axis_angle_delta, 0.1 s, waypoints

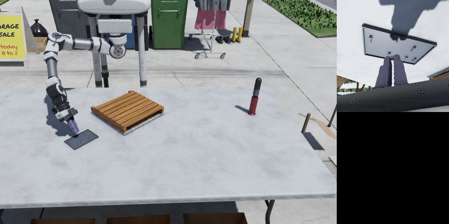R 773 -178 813, 33 41 -85, -92 33 -20, 6. Base. Camera 2018 202 1727, -84 6 -54, 6 100 2

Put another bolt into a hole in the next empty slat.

position: -0.4 0.6 0.4; rotation: -0.30 -0.22 0.93 11.4; gripper: 0.0
base: 0.0 -0.1 0.0
